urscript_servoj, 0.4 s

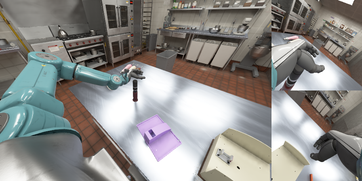R joints 59 16 -9 97 17 -107 11, 608 -261 245, 0 0 -100, 100 -1 0, 25, tips 15 27 124, 21 67 125, 4 67 125. L joints 118 76 -137 110 153 36 22, 605 385 236, 77 -58 -28, -61 -79 -2, 45, tips 15 -17 124, 21 -77 125, 4 -77 125. Torso joints 263. Base. Head 41 40. Camera 151 55 567, 58 50 -65, 65 -76 0
servoj([1.0300, 0.2719, -0.1514, 1.6923, 0.3049, -1.8625, 0.1872]) # right
rq_move(188) # right
set_thumb([0.015, 0.027, 0.124]) # right
set_index([0.021, 0.067, 0.125]) # right
set_middle([0.004, 0.067, 0.125]) # right
servoj([2.0543, 1.3323, -2.3883, 1.9245, 2.6726, 0.6359, 0.3829]) # left
rq_move(136) # left
set_thumb([0.015, -0.017, 0.124]) # left
set_index([0.021, -0.077, 0.125]) # left
set_middle([0.004, -0.077, 0.125]) # left
set_torso([0.263])
set_base([0.000, 0.000, 0.0000])
set_head([0.7113, 0.7023])

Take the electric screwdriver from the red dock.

servoj([1.0235, 0.2718, -0.1516, 1.6905, 0.3040, -1.8561, 0.1867]) # right
rq_move(187) # right
set_middle([0.004, 0.067, 0.126]) # right
servoj([1.8902, 1.3197, -2.2776, 1.8881, 2.6057, 0.6475, 0.4283]) # left
set_torso([0.265])
set_base([0.000, 0.000, -0.0004])
set_head([0.7094, 0.7025])
